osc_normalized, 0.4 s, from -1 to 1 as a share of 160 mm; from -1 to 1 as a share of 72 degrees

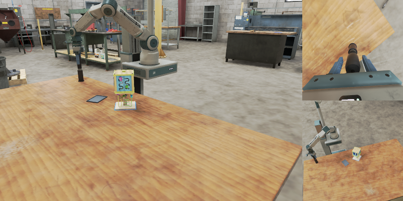R -318 -392 914, 0 0 -100, -78 63 0, 60. Base. Camera 1284 -1206 1231, -66 66 -35, 71 71 0

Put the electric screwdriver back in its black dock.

[-0.006, 0.008, 0.358, 0.000, 0.000, 0.000, -0.09, 0.000, 0.000, 0.000]
